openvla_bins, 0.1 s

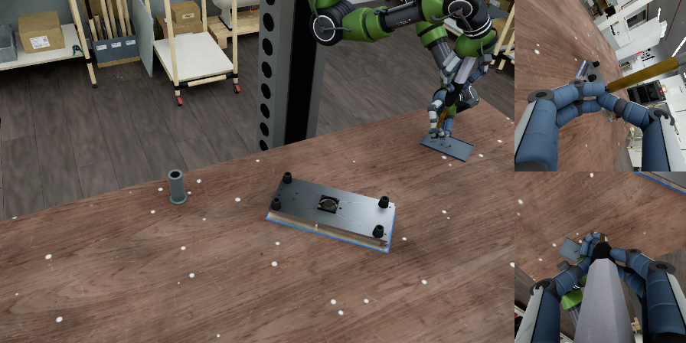R 505 -220 1150, -5 70 71, -100 1 -7, 19, tips 0 -16 145, 12 20 146, -12 18 146. L 487 -109 1261, -47 73 -50, -54 -68 -50, 0, tips 0 4 129, 12 -4 131, -12 -5 131. Base. Camera 1683, 2 -73 -68

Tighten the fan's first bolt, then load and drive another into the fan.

128 128 128 128 128 128 8 128 128 128 128 128 128 128 128 128 128 128 128 128 128 128 0 128 128 128 128 128 128 128 128 128 128 128 128
